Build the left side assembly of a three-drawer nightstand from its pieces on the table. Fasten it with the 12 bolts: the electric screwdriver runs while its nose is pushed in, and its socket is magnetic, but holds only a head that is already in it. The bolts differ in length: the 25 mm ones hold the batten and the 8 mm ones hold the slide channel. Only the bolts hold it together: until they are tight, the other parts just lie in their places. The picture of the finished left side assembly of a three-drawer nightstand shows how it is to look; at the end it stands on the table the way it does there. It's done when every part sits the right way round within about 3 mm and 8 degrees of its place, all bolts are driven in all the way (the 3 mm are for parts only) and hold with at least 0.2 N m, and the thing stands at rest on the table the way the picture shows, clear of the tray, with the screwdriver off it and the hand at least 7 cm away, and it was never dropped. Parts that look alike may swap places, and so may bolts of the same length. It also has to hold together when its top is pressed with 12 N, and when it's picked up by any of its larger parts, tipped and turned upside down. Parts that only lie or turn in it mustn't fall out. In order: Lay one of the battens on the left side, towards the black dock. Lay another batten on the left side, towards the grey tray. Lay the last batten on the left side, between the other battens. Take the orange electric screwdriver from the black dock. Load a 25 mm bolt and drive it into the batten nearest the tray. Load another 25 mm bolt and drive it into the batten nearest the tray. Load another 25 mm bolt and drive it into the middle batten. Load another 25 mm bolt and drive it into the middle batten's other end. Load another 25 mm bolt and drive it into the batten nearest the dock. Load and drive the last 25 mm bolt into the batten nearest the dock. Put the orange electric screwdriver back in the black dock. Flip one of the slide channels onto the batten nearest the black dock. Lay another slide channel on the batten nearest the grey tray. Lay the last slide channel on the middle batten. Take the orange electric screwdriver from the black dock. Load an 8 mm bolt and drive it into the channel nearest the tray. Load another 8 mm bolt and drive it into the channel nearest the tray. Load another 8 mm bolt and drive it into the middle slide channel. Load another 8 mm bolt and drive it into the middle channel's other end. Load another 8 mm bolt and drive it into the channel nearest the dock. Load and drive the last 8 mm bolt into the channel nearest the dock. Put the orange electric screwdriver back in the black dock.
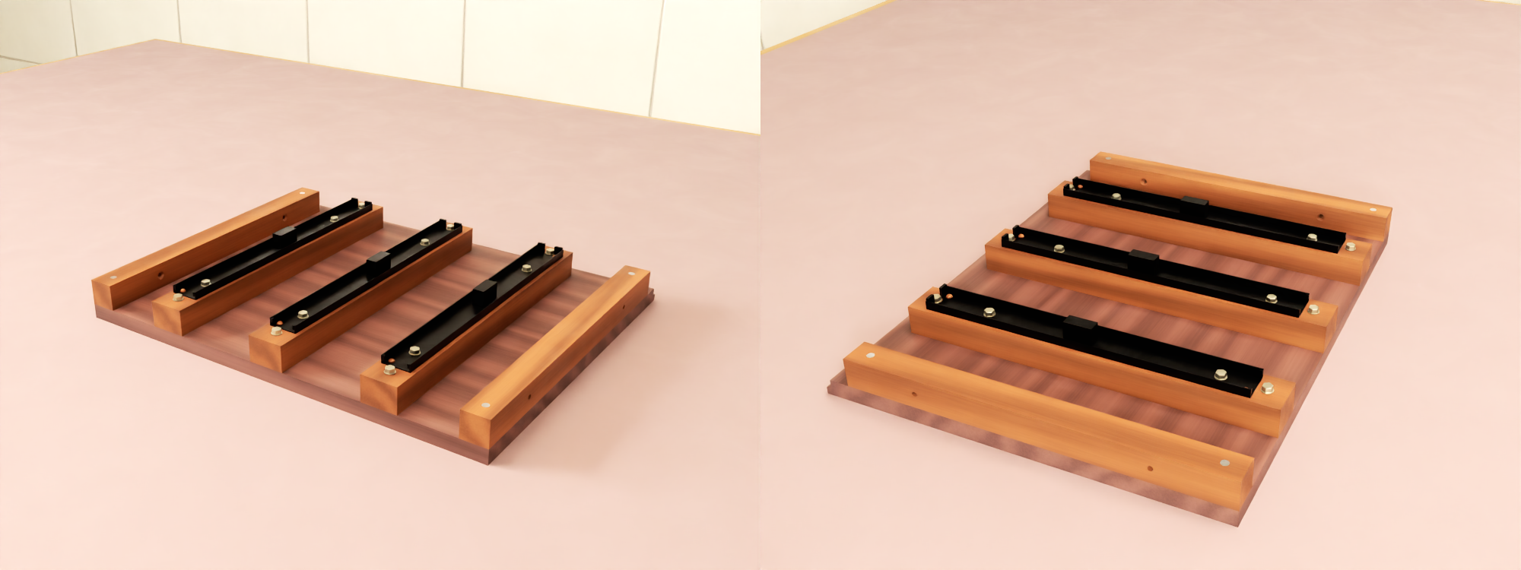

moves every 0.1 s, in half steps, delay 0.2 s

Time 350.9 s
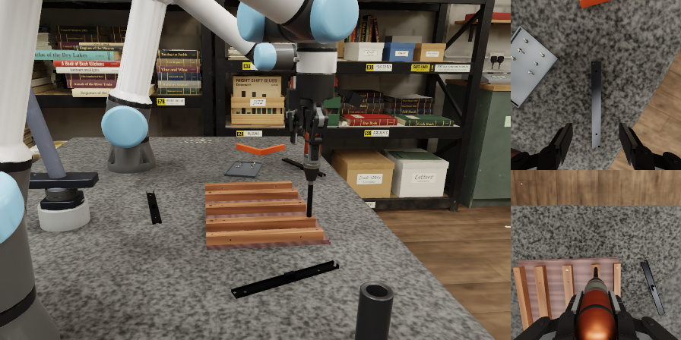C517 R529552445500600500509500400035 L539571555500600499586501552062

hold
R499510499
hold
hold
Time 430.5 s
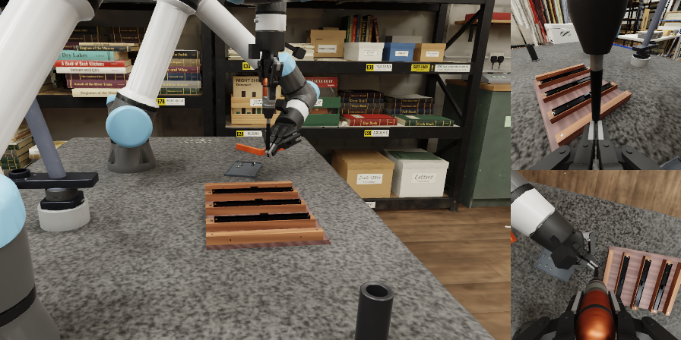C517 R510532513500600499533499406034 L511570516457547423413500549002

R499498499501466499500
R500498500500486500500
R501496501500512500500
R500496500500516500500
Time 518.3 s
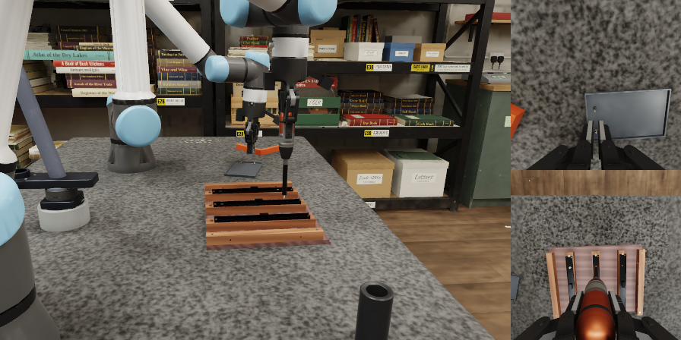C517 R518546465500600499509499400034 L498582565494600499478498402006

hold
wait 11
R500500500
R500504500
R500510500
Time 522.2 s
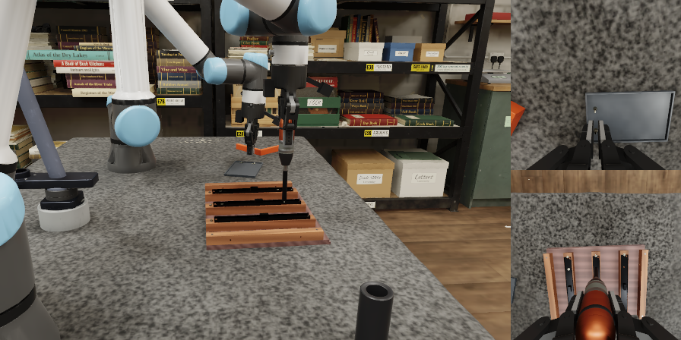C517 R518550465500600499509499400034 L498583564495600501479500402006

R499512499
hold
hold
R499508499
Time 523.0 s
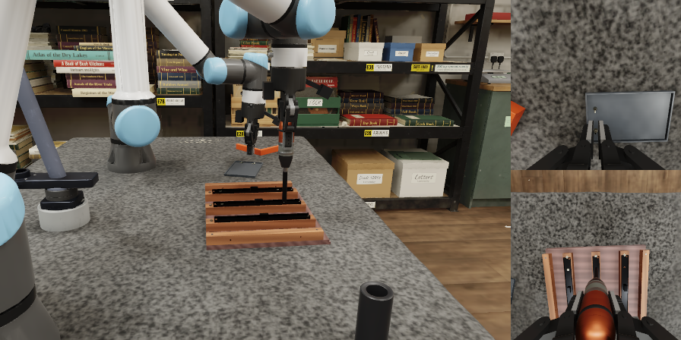C517 R518551465500600500509500400034 L498583564495600501479500402006

hold
R499508499
R499510499
hold
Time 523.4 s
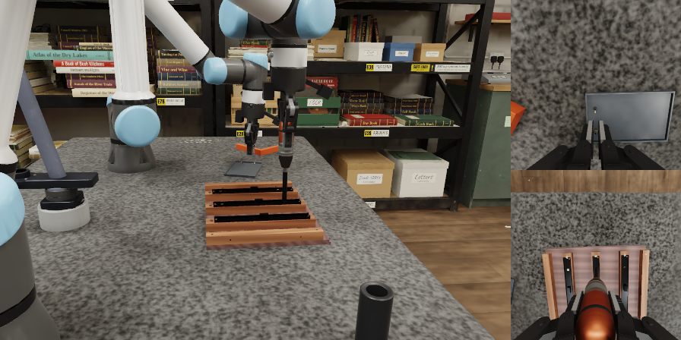C517 R518551465500600500509500400034 L498583564495600501479500402006

hold
hold
R499510499
hold
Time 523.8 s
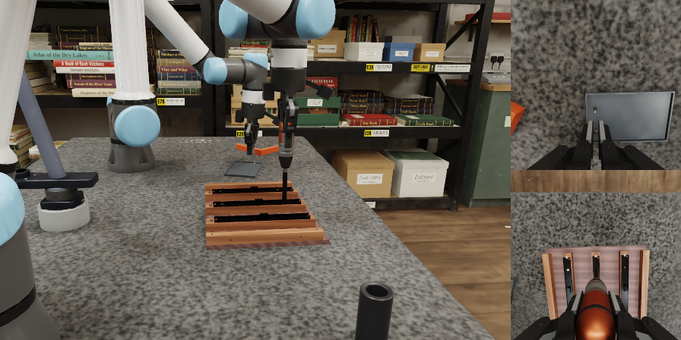C517 R518551465500600500509500400034 L498583564495600501479500402006

R499510499
R499510499
hold
R499510499
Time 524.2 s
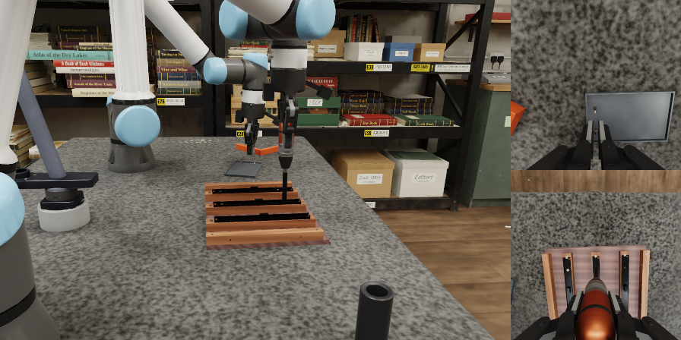C517 R518551465500600500509500400034 L498583564495600501479500402006

hold
R499510499
hold
R499510499
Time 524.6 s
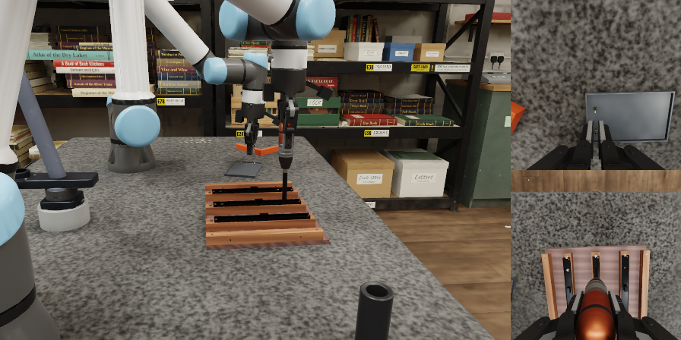C517 R518551465500600500509500400034 L498583564495600501479500402006

hold
R499510499
hold
hold
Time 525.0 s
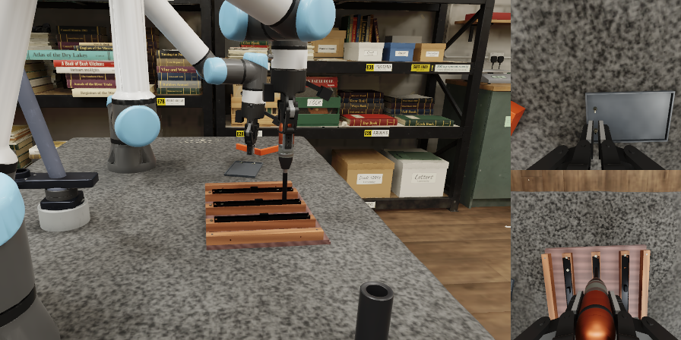C517 R518552465500600500509500400034 L498583564495600501479500402006

R499510499 L501508501502502504500
L501518501503504508500
L500528500502504510500
L500530500503504508500
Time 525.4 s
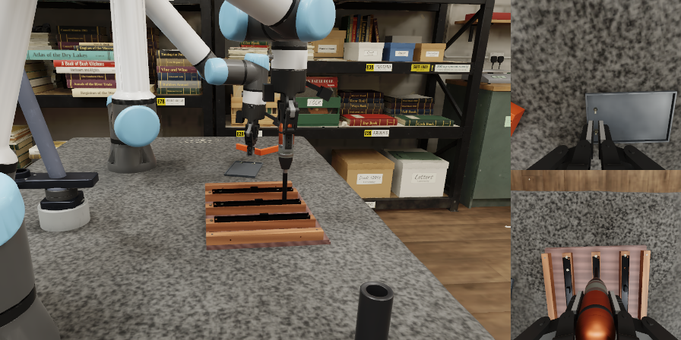C517 R518552465500600500510500400034 L498584565493600501478500402006

L500526500
L501518499
L500510500500500500500
hold
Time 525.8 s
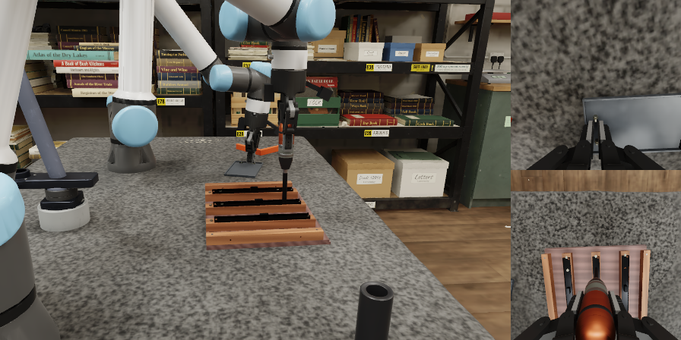C517 R518552465500600500509500400034 L498590565488599503476500403005

hold
L499504501500500500495
hold
hold
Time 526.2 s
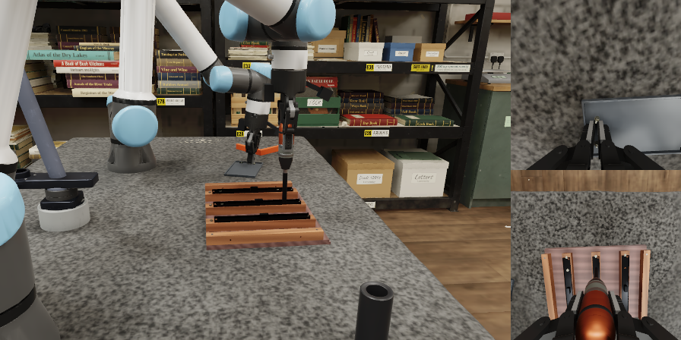C517 R518552465500600500509500400034 L498590564488599503476500403005

R499512499
hold
R499510499
hold
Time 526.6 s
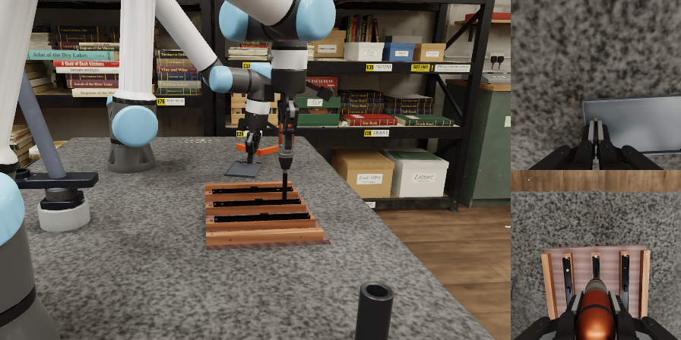C517 R518552465500600500509500400034 L498590565489599503476500403002

hold
hold
hold
hold
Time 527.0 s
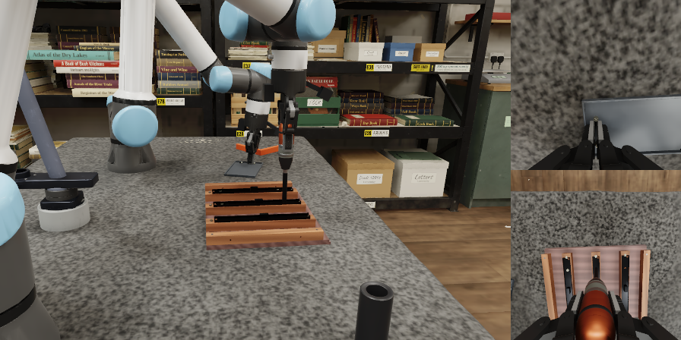C517 R518552465500600500509500400034 L498590565489599503476500403002

hold
hold
hold
R499508499499498501500 L500498500
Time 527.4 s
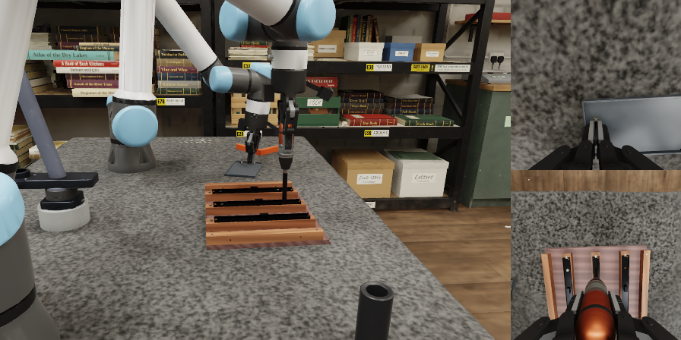C517 R518552465500600500509500400034 L498590565489599503476500403002

R500500500499492501500 L500488500
R500486500499492501500 L500474500
R500468500500496500500 L500460500
R500460500 L500458500
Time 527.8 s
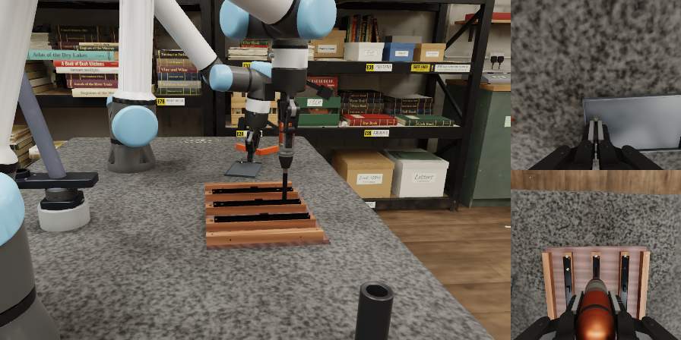C517 R518551465500600499512499401034 L498588564488599503476500403002

R500472500 L501468501
L500482500
R500498500
hold
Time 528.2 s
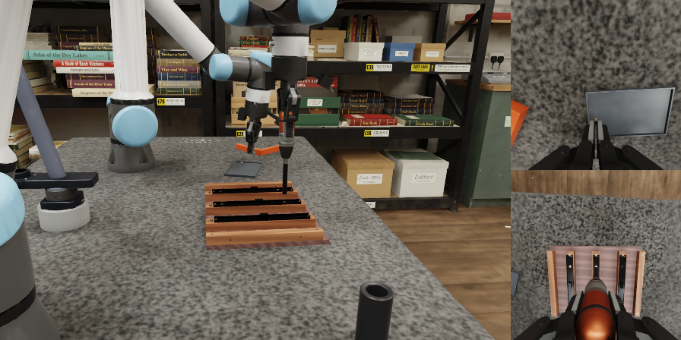C517 R518545465500600499513499401034 L498581565489599503476500403002

hold
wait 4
R500492503 L501498499496502502500
R499482507 L503494494492510503500
R497468521 L508486485485522505500
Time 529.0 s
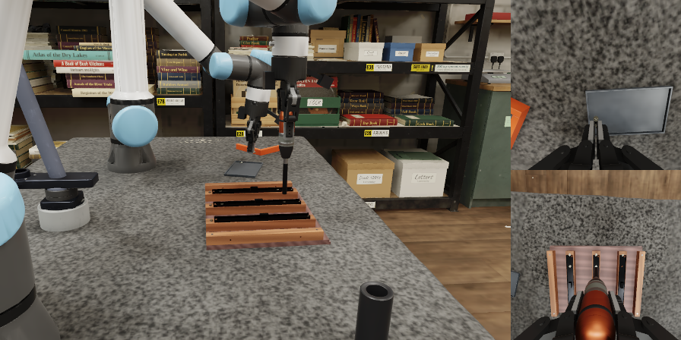C517 R518545465500600499513499401034 L498580564488599503476500403002

R491456543 L510478477473534508500
R489448566500502500500 L513472468464546510500
R487448580 L515468462455552508500
R486458590500502500500 L518468460451554504500
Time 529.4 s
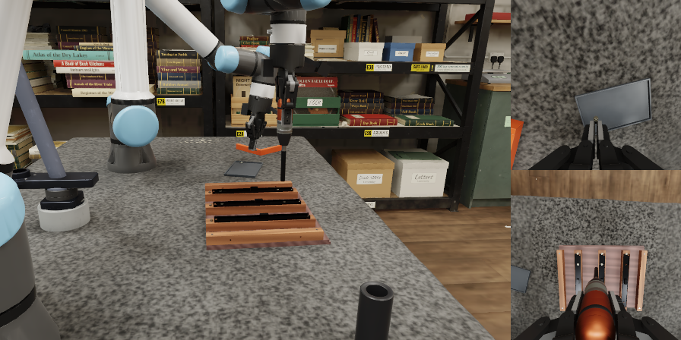C517 R517539470500600499513499401034 L499578562485599494461488408002

R483472598500502500500 L519472458448556501500
R483484598500504500500 L519478455446554500500
R483488598 L522484452445552496500
R485490591501502501500 L522490449441550490500
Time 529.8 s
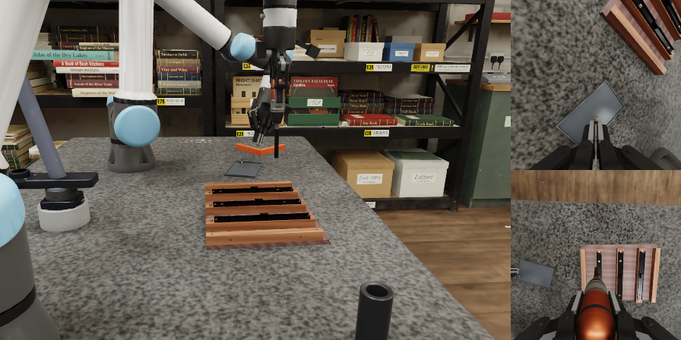C517 R514530489500600499511499401034 L503571553475592470430461440002

R485494576 L523492448439548487500
R490496556 L524492449440544483500
R495496536 L524494449440542480500
R497496519 L523494448438538479500
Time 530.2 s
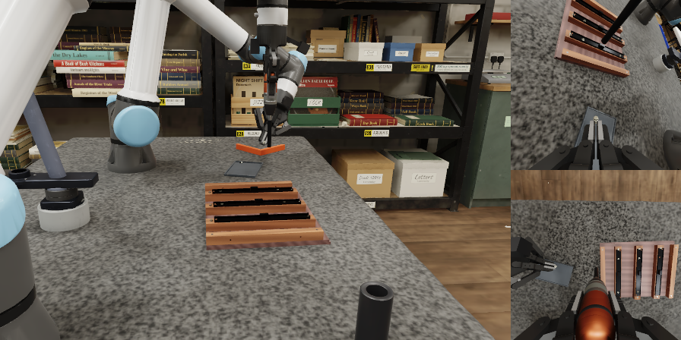C517 R510528509500600499509499400034 L508568541464575444412453495002

L524494446435536476500
L520496445438530473500
L513502441441524473500
R501498499500502500500 L501508442454516480500
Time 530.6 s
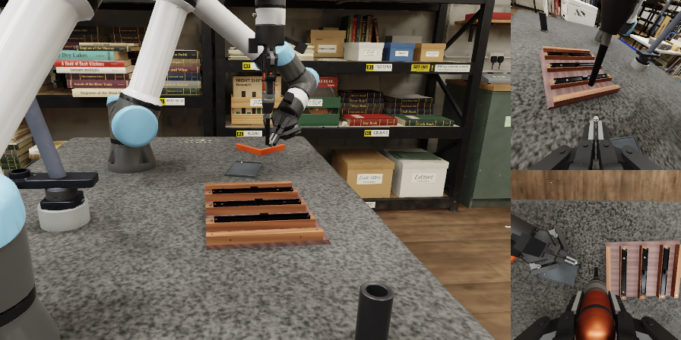C517 R509528513500600499510499400034 L514567530457553427410478537002

L487516445476508491500
L482516457491502498500
L485512472
L491506486
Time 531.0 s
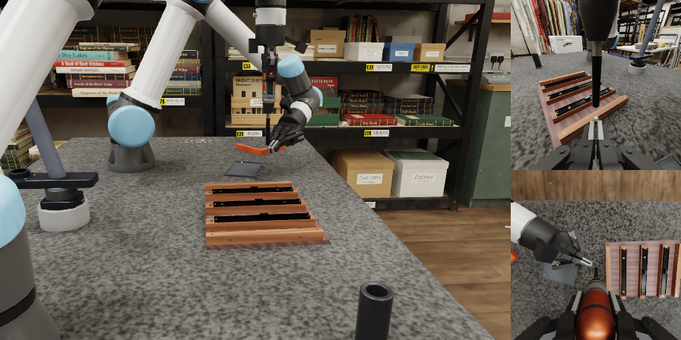C517 R509528513500600499509499400034 L513569518454538420413499549002

L497502494
hold
hold
hold
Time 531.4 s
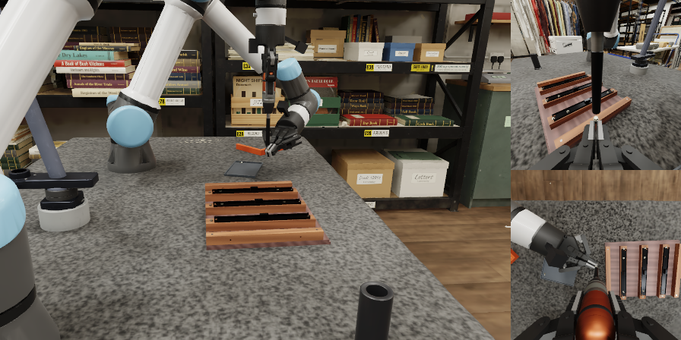C517 R509528513500600499509499400034 L511570515455538419413500549002

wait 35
R501500501
R503506503
R503510503
R501508501
R500506500
R499506499
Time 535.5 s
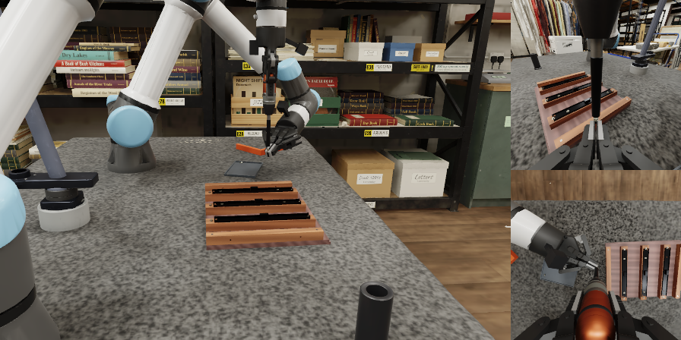C517 R510530513500600499509499400034 L511570515455538419413500549002

R500506500500494500500
R500502500500478500500
R500500500501466499500
R500498500501462499500
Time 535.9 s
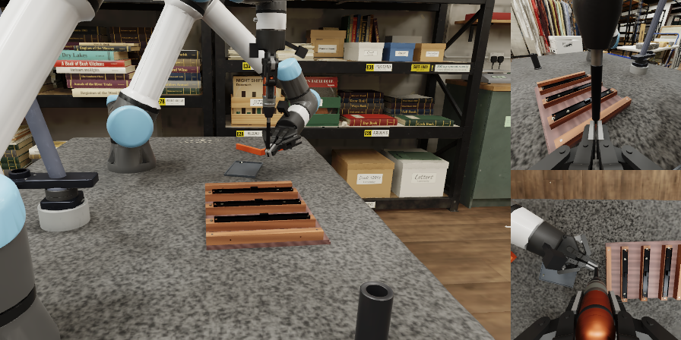C517 R510531513500600499510499401034 L511570515455538419413500549002

R500498500500462500500
R500498500500462500500
R500498500501462499500
R500498500501464499500
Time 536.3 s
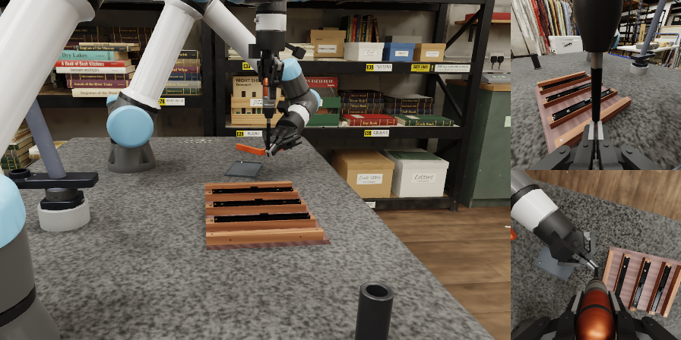C517 R510531513500600499537499407034 L511570515455538419413500549002

R500498500500474500500
R500498500500498500500
R500498500500514500500
R500498500500512500500
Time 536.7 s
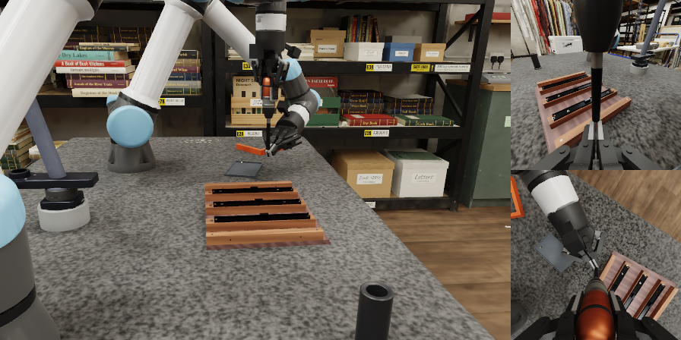C517 R510531513500600499558499418034 L511570515455538419413500549002

hold
hold
hold
hold
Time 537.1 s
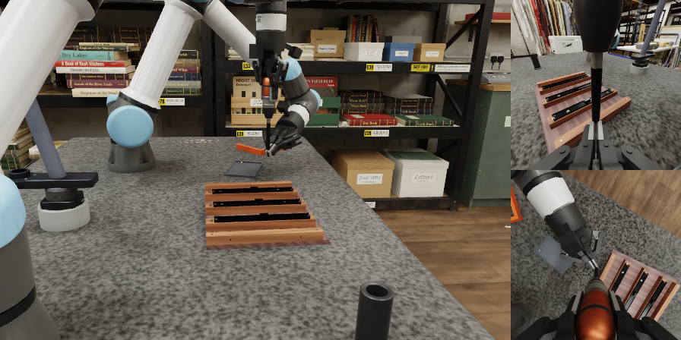C517 R510531513500600499553499415034 L511570515455538419413500549002

R500500500
hold
hold
R500494500
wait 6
R500498500
R500500500
hold
R500500500 L500500500500500500514
L500500500500500500509
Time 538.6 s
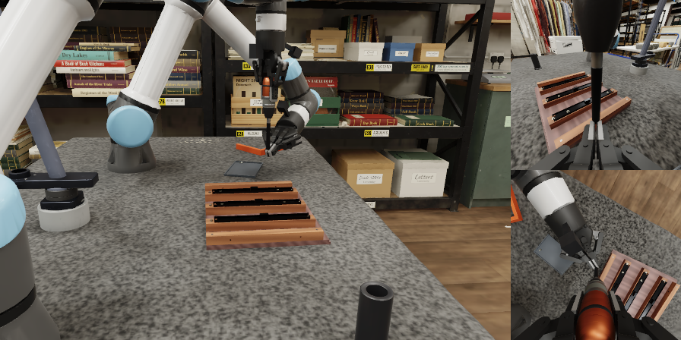C517 R510531513500600499553499415034 L511570515455538419413500549002

hold
hold
hold
hold
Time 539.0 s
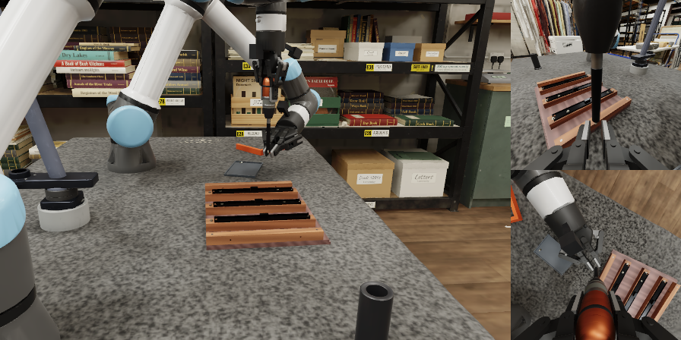C517 R510532513500600499553499415034 L511570515455538419413500549015

hold
hold
hold
hold
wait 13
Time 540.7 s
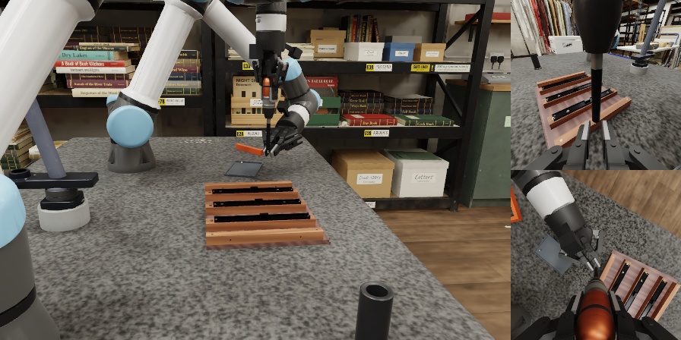C517 R510532513500600499553499415034 L511570515455538419413500549015

hold
hold
hold
hold
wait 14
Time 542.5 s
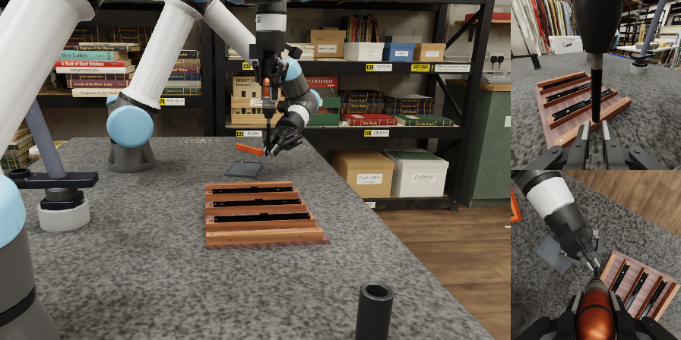C517 R510532513500600499553499415034 L511570515455538419413500549015

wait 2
L500498503
L506494511
L511490526504500501500
L515486549513496506500
R499498499 L507486563526490513500
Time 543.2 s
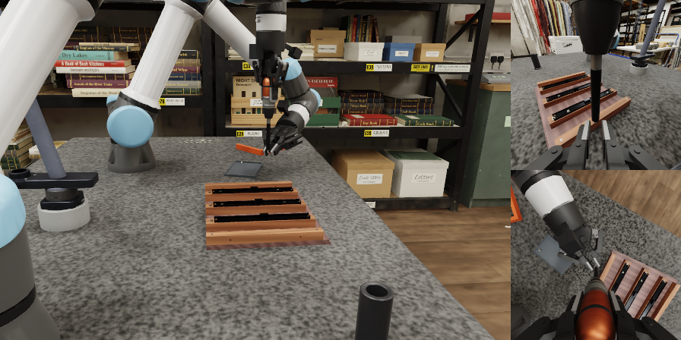C517 R510532513500600499553499415034 L512569516455538419413500549015

R497500489500502500500 L485496567546482523500
R492502473501506499500 L466506564562474530493
R484504453501508499500 L460512561569468531500
R476506435500510500500 L460512561571464526500
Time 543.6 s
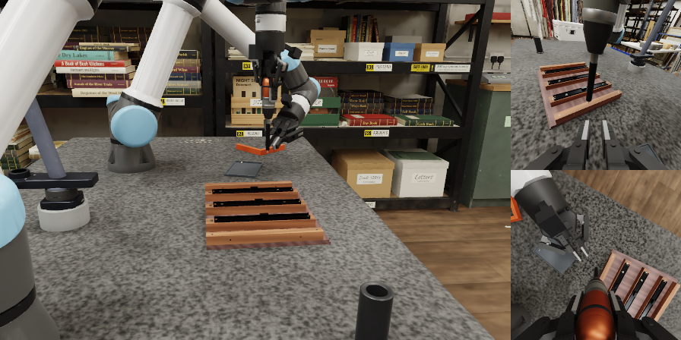C517 R509532512500600499553499415034 L512567529456549424410482541015

R474506419500514500500 L459510563569462522500
R472506412500516500500 L459510563569458519500
R470508408499516501500 L459514563569452517500
R467510408497516500500 L459514563567450512500
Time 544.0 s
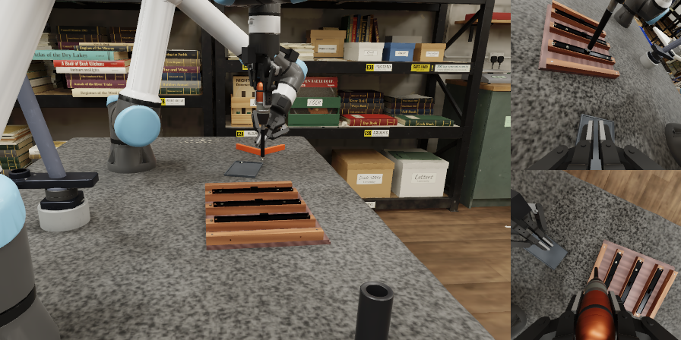C517 R505534499500600500546500411034 L504570542461573444412452500006

R467510408497516500500 L459514563566448508500
R467508408499516501500 L458516561565446503500
R469508409499516501500 L459520560564446498500
R469508409499516499500 L467524551558448496500
